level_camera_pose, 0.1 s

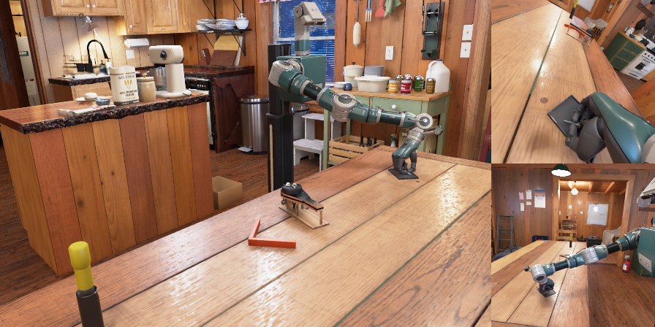R 624 560 1514, 7 98 -16, -93 0 -37, 0, tips 18 38 106, 19 56 108, 6 43 74, -10 40 66, -21 39 59. Base. Camera 558, -1 30 95, 100 4 0
R656640628507598484407500463000t500500500i500500500m500500500r500500500l500500500 B500500500

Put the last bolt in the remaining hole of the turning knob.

R656641629507598484407500463000t500498499i500498499m500500499
